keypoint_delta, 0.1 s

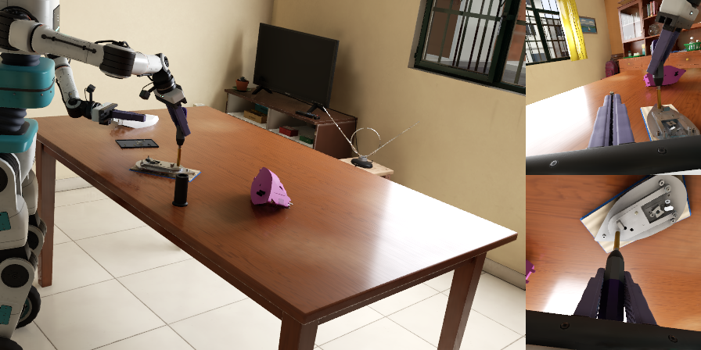R -206 570 2060, 36 88 30, -62 -2 79, 29. L -376 586 2218, 99 0 -16, -16 0 -99, 2. Base. Camera 726, 4 32 95, 99 -12 0

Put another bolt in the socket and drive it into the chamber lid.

R501500500494499504507501488 L500500499501500506500500497 B500500500
